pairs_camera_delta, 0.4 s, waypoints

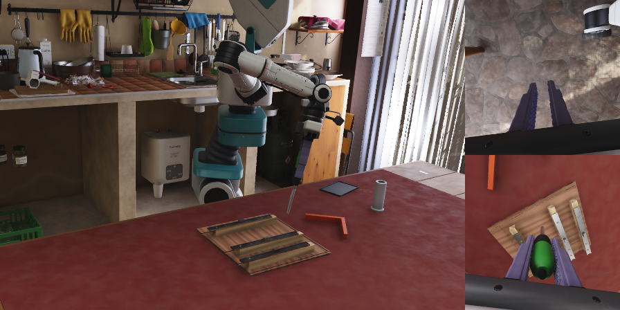R 206 59 1567, -25 97 2, 0 2 -100, 30. L 382 -100 2410, -6 95 30, -100 -3 -8, 20. Base. Camera 702, 5 -95 -29

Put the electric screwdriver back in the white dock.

R: position x=+144 y=-64 z=+49 rotation rx=+11.7 ry=+17.0 rz=-3.2 grip=-10 | L: position x=+0 y=+0 z=+0 | base forward=+0 left=+0 turn_left=+0.0
